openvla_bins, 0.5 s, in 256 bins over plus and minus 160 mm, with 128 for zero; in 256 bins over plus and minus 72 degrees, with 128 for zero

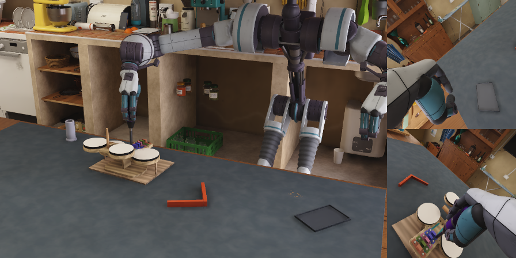R -238 -54 1732, -2 95 31, -11 31 -95, 24, tips 21 37 152, 33 80 154, 8 82 154. L 516 29 1327, 0 93 36, 59 -29 75, 0, tips 24 -44 134, 27 -72 135, 9 -54 93. Base. Camera 1547, 0 -93 -37

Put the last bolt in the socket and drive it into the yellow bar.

128 129 128 128 128 127 20 128 128 128 128 128 128 128 128 128 128 128 128 128 128 128 0 128 128 128 128 128 128 128 128 128 128 128 128
